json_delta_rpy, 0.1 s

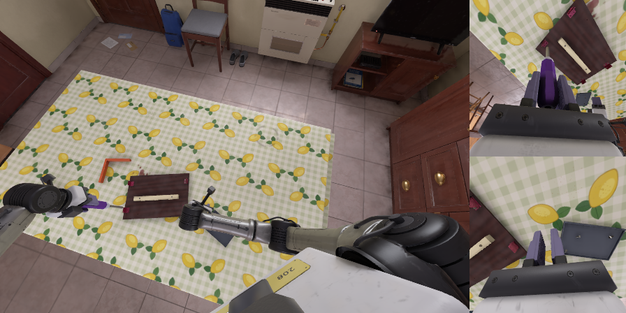R 327 65 86, 18 -20 -96, -77 -64 -1, 14. L 510 402 259, 2 0 -100, 12 -99 0, 29. Base. Camera 209 -26 874, 32 -17 -93, -48 -88 0

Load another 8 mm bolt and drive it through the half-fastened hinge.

{"right": {"position": {"x": -6.1, "y": -0.9, "z": -0.4}, "rotation": {"roll": 2.2, "pitch": 1.5, "yaw": -5.4}}, "left": {"position": {"x": 0.2, "y": 2.2, "z": -3.2}, "grip": 0.00}}
